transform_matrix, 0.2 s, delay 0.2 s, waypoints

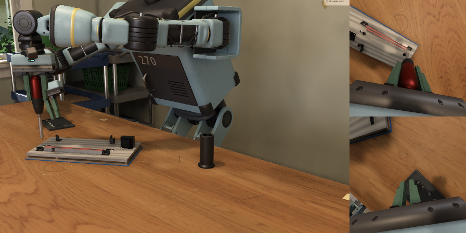R 459 -186 51, -5 36 -93, 64 -70 -31, 10. L 623 30 183, -1 -1 -100, 76 -64 0, 33. Base. Camera 1118 1070 409, -69 -67 -26, -69 72 0
right matrix: 0.763 0.644 -0.055 0.459 0.617 -0.701 0.358 -0.186 0.192 -0.307 -0.932 0.051; gripper: 0.010
left matrix: 0.645 0.764 -0.007 0.623 0.764 -0.645 -0.005 0.030 -0.008 -0.002 -1.000 0.183; gripper: 0.033
base: 0.000 0.000 0.000

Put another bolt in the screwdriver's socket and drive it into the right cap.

right matrix: 0.921 0.384 -0.074 0.448 0.388 -0.919 0.065 -0.214 -0.043 -0.088 -0.995 0.041
left matrix: 0.704 0.710 0.000 0.640 0.710 -0.704 0.001 0.041 0.001 -0.001 -1.000 0.171; gripper: 0.023
base: 0.000 -0.001 0.000
